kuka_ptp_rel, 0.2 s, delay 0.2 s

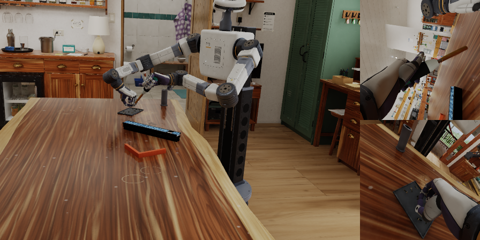R joints 57 39 -64 64 96 -108 -121, 502 -290 25, -8 -3 -100, -83 56 5, 0, tips 18 41 105, 19 54 107, 7 45 63, -10 43 56, -22 42 51. L joints 52 17 -81 111 -28 -78 39, 574 -40 184, 82 25 -52, -54 64 -55, 0, tips 64 -96 78, 21 -41 88, 6 -35 80, -11 -32 71, -27 -33 67. Torso joints 663. Base. Camera 1687 1488 574, -64 -72 -28, -76 65 5

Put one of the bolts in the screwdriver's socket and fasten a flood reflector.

R: PTP_REL {A1 -0.09, A2 -1.63, A3 1.77, A4 -4.04, A5 2.17, A6 1.43, A7 12.03}
L: PTP_REL {A1 -0.02, A2 0.06, A3 -0.01, A4 0.18, A5 -0.06, A6 -0.10, A7 -0.03}
